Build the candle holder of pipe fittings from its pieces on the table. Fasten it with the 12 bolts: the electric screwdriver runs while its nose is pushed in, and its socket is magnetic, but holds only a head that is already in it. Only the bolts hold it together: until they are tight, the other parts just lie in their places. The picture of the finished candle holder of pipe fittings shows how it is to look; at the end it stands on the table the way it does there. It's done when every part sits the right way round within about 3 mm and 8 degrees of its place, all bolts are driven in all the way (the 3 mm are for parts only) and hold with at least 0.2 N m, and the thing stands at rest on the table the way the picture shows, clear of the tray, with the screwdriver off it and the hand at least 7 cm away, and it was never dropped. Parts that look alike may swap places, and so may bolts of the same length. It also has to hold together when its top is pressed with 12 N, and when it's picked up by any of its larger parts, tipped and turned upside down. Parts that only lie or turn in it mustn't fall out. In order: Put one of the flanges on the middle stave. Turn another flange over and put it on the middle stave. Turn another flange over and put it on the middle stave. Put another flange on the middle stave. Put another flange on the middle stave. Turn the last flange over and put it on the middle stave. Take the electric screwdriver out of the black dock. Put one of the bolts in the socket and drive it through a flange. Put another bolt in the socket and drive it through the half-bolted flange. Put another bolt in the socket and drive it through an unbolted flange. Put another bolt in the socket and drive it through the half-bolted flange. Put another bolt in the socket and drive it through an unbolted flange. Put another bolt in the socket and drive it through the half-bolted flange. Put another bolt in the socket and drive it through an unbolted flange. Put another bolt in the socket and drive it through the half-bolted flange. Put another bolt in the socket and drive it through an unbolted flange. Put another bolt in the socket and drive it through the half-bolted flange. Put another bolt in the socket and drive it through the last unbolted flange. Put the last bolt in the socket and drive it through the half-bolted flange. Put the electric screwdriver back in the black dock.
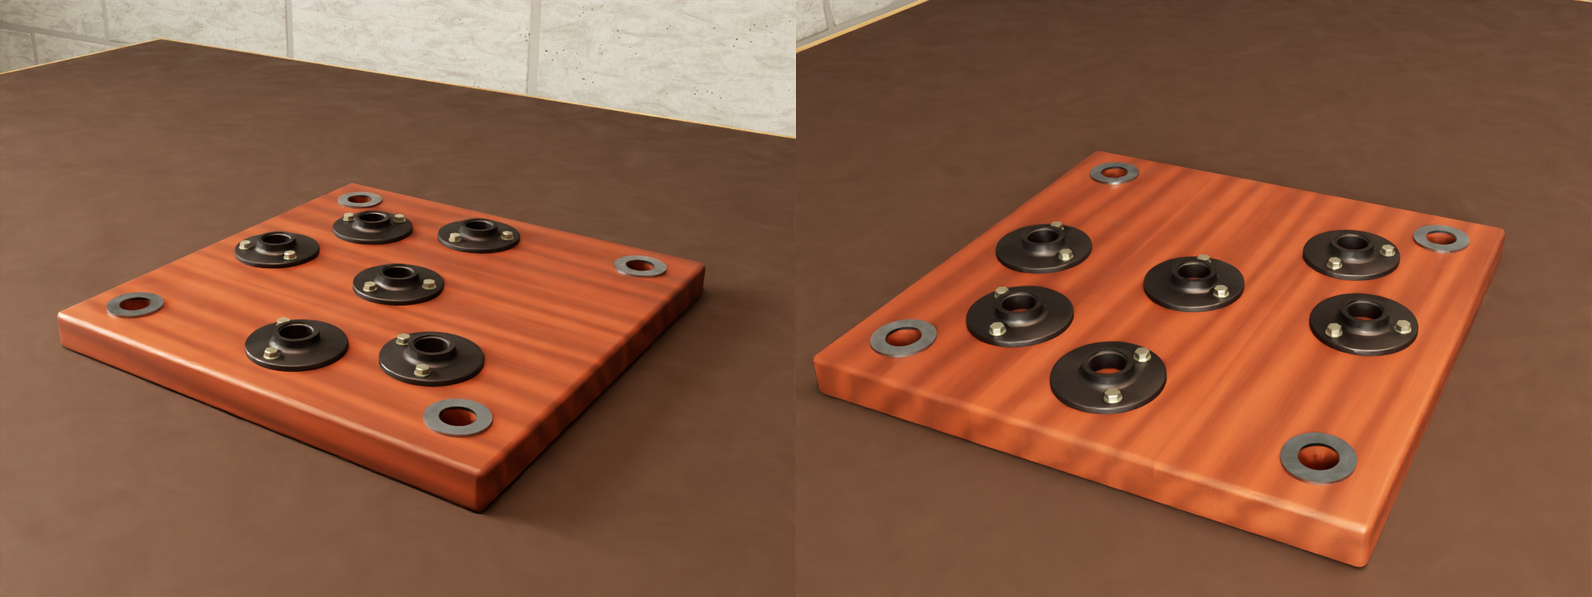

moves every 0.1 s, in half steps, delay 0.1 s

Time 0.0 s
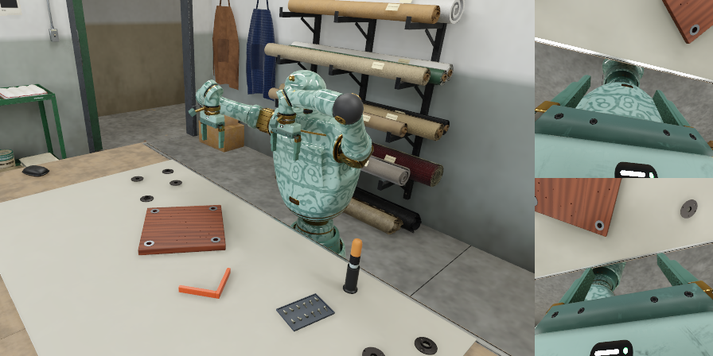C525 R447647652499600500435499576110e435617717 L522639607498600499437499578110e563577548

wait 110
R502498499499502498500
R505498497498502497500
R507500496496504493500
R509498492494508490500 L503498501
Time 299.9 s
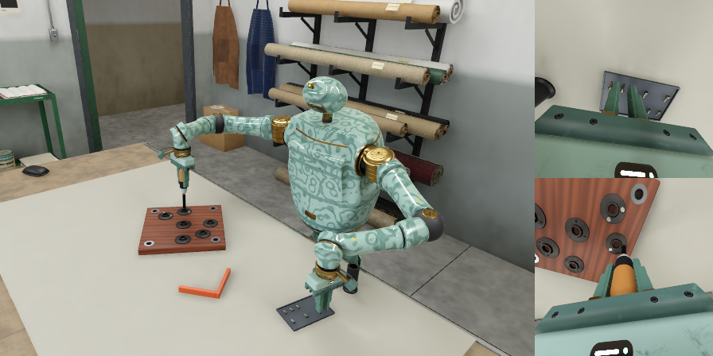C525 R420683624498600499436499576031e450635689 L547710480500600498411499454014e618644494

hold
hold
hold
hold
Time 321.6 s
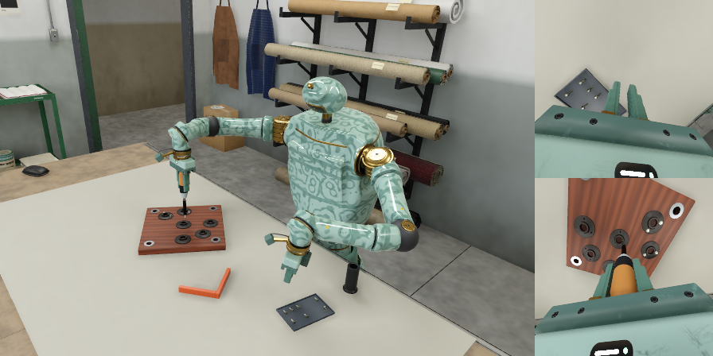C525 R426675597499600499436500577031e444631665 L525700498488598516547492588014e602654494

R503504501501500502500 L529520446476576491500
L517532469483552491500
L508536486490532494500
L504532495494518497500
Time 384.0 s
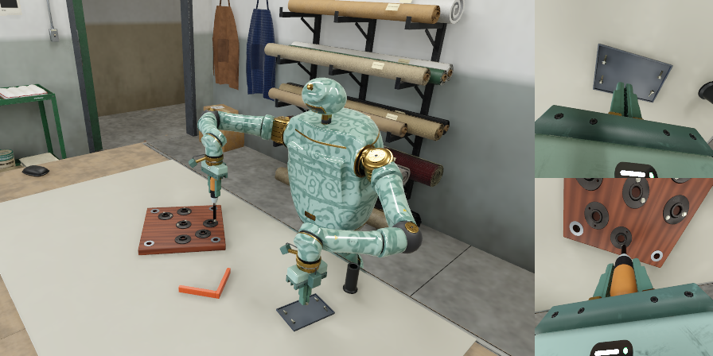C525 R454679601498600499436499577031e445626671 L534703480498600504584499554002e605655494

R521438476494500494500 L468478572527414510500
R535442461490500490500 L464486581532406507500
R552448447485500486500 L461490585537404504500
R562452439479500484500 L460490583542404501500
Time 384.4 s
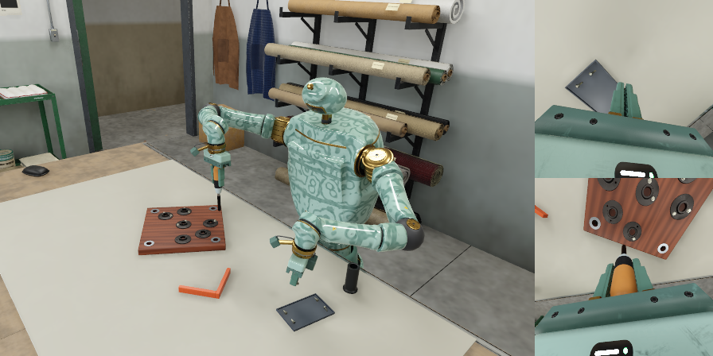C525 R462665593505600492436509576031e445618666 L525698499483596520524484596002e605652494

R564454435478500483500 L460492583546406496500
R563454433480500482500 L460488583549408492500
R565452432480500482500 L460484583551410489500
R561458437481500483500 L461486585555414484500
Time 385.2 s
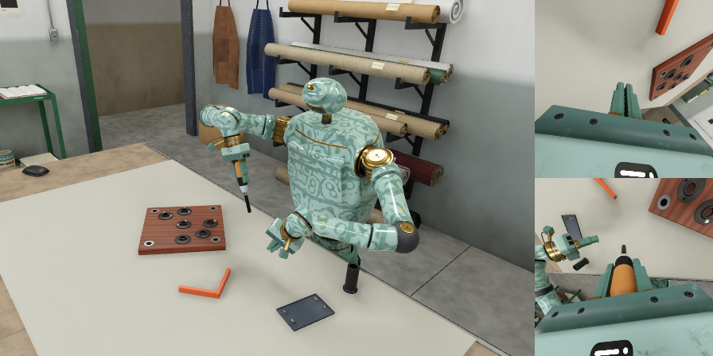C525 R484653569524592470441538571031e446616651 L508693534458577547420444520002e602655494

R505516497499500498500 L464486581567430468500
R506508499499500498500 L467484575565438469500
L472486563557452471500
L477486548545464478500
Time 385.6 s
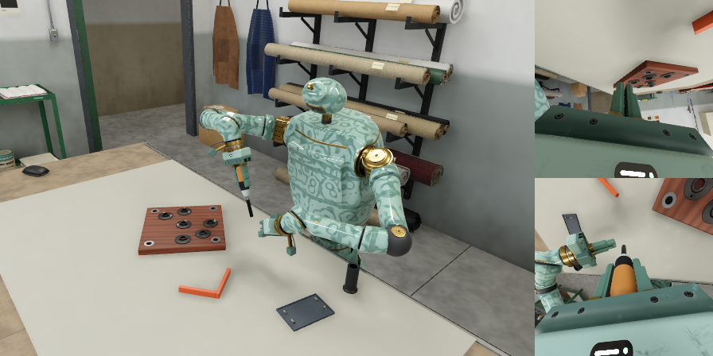C525 R485656568525592469441540570031e446619650 L500690550448563558415472455002e598659496

L484490532532476484500
L490494522522486490500
R500498500 L492496514512490493500
L495498507507494496500
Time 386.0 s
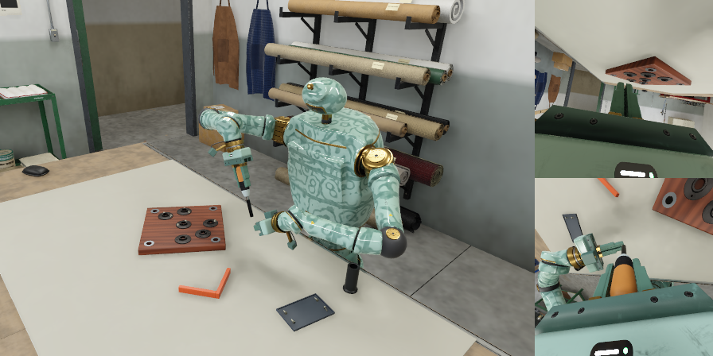C525 R485656568525592469441540570031e446619650 L496688557445555563422494437002e595662497

hold
hold
R501498502
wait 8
R503500501
R507506500
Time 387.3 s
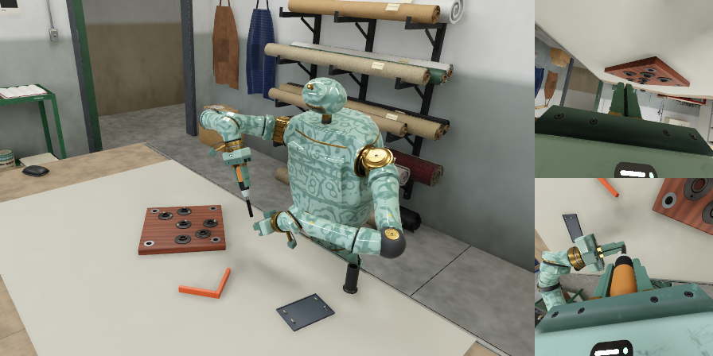C525 R485656568525592469441540570031e446619650 L496688557445555563423496436002e595662497

R512512500
R514516501
R513514499
R508510498
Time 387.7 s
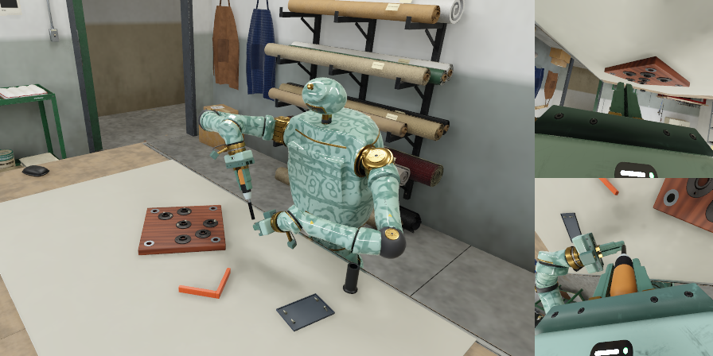C525 R487660568525592469441540570031e446621649 L496688557445555563423496436002e595662497

R503506498 L501498502
R502504499
R503504498
R503506498
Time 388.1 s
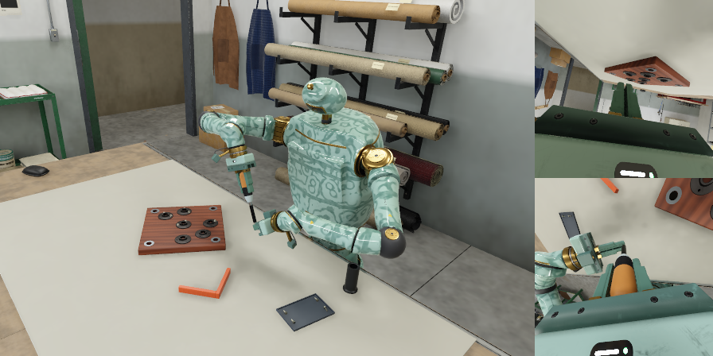C525 R488661568525592469441540570031e445621649 L496688557445555563423496436002e595662497

R503506498
R503506498
R504506500
R504506500
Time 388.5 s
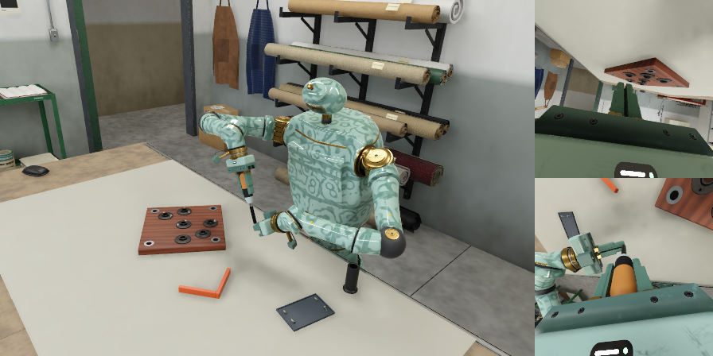C525 R488662567525592469441540570031e446622648 L496689557445556562423496436002e595662497

R504506500
R503508501
R504508500
hold
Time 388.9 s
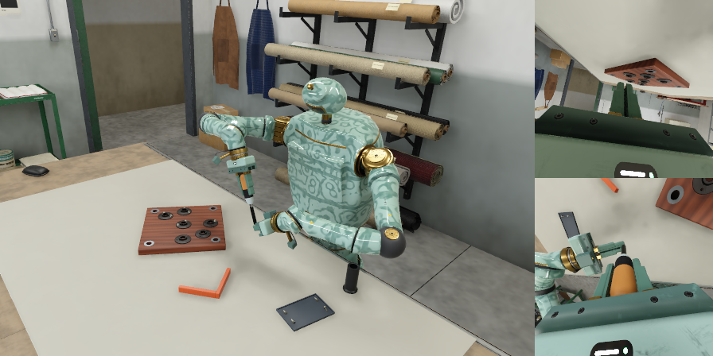C525 R489663567525592468441540570031e445622648 L496689557445556562423496436002e595662497

R503502501
R501498502
R500494504
hold
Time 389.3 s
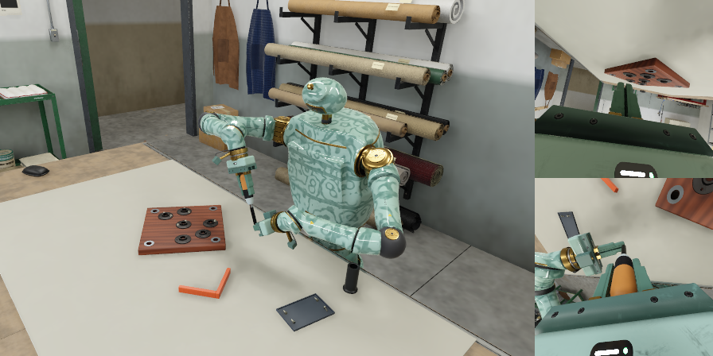C525 R488663567525592469441540570031e445622648 L496689557445555563423496436002e595662497

R501498502
hold
hold
hold
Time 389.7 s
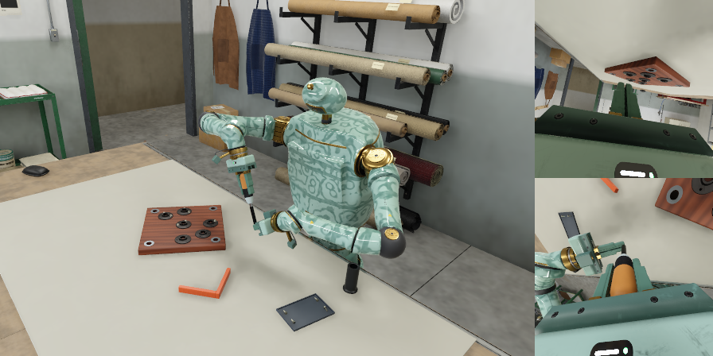C525 R488662567525592469441540570031e445622649 L496688557445555563423496436001e595662497

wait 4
L500498500500500500515
L500498500500500500513
L501498502
hold
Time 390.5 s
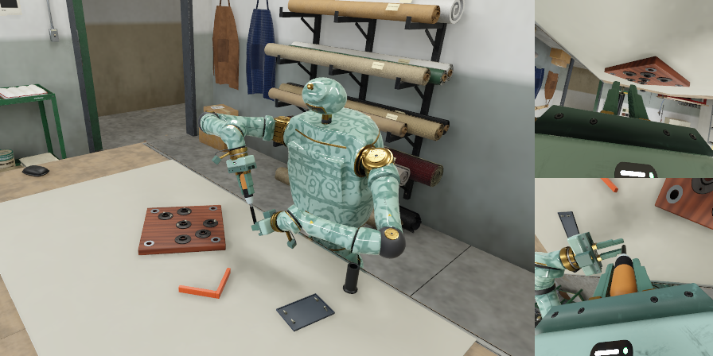C525 R488663567525592469441540570031e445622649 L496688557445555563423496436014e595662497

hold
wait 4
R496484505
R490464510
R474466522504500502500 L508500491496500498500
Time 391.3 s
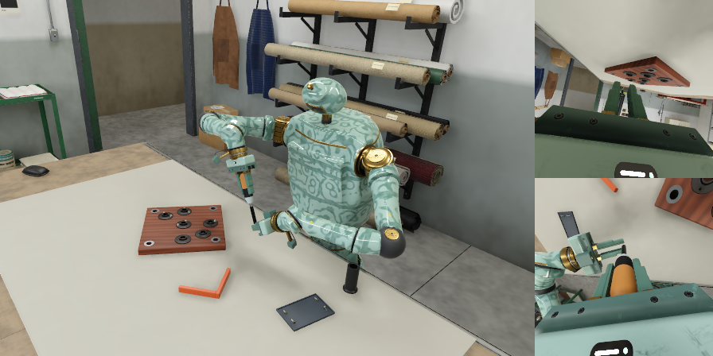C525 R488661568525592469441540570031e445620650 L496688557445555563423496436014e595662497

R450488538509500508500 L521504472491502496500
R433508548513500511500 L535510449483504491500
R425524555517500513500e496506537 L552512430476504486500
R420530558519500517500 L559512419470506485500
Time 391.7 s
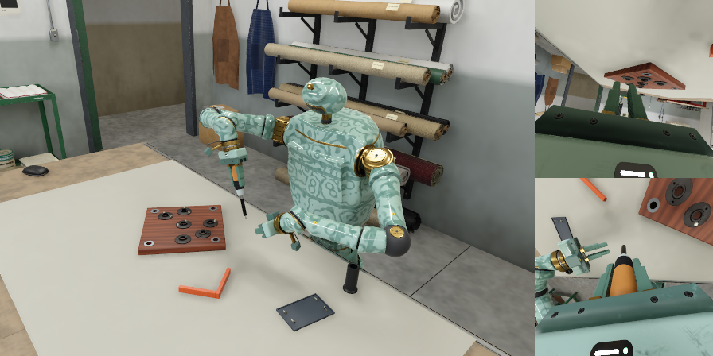C525 R476659577519595476439531573031e445619658 L502690549449563558422494438014e601657495

R417532560519500517500 L559512415470508485500
R415530561519500517500 L561512414471508482500
R415528561519500517500 L565516416471506482500
R424526556516500516500 L567518417471508482500
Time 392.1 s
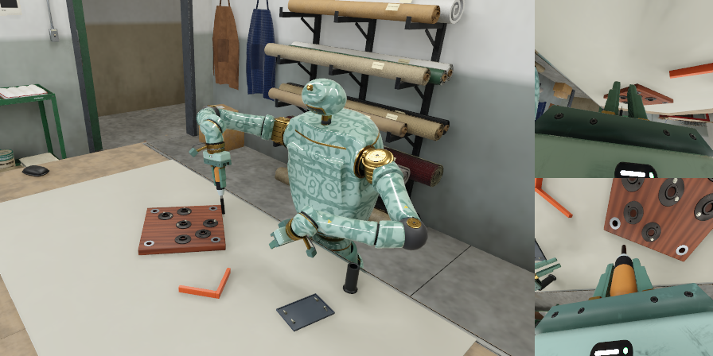C525 R457666590508599490436513576031e445620666 L515693530460580545418490444014e610649493

R439526547514500513500 L568518419470508480500
R463526531510500510500 L568514419472508479500
R483528515506500506500 L569514416472510479500
R498524504504500502500 L569514411472510479500
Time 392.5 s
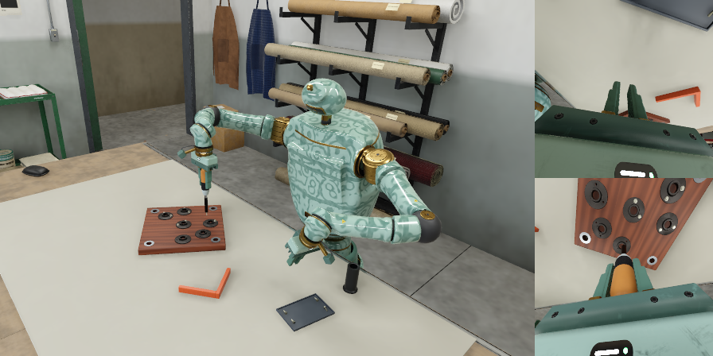C525 R445672598499600498436501577031e445623670 L530697512474592528413491451014e618644493

R502516499 L568512410472508479500
R502508499 L566510411474508478500
L567510412474510478500
L556520428476508482500
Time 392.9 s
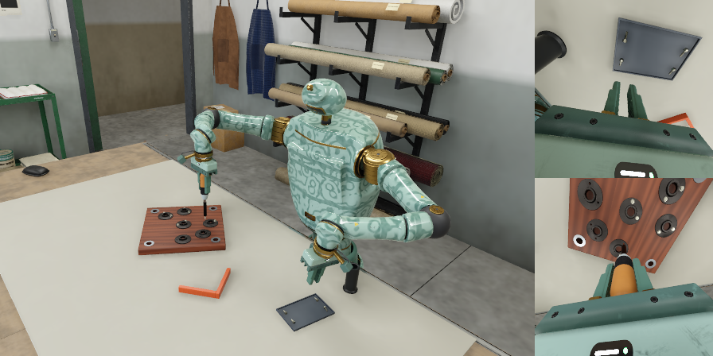C525 R445676598499600500436499577031e445624669 L544700492490599510409495459014e623641494

L537536453483506487500
L520540475490504490500
L507534489494502494500
L502524496496500498500
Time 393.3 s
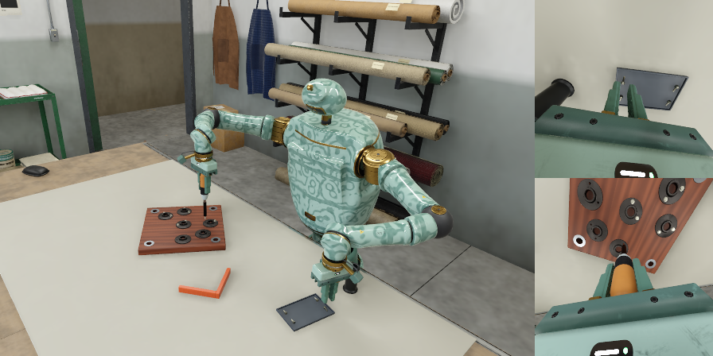C525 R445676598499600500436499577031e445624669 L551707483499600500407499463014e623643494

L502516499497500499500
L502508499
hold
hold
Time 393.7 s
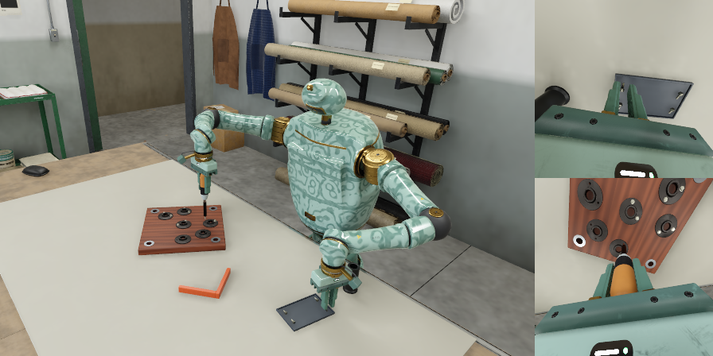C525 R445676598499600500436499577031e445624669 L552710483500600498407499463014e623644494

hold
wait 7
R503500501
R502504499
R502506499
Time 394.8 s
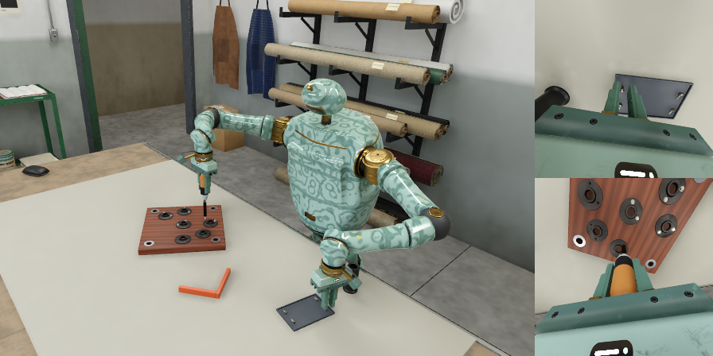C525 R445676598499600500436499577031e445624669 L552710483500600498407499463014e623644494

R503506501
R503506501
R501506502
R501506502
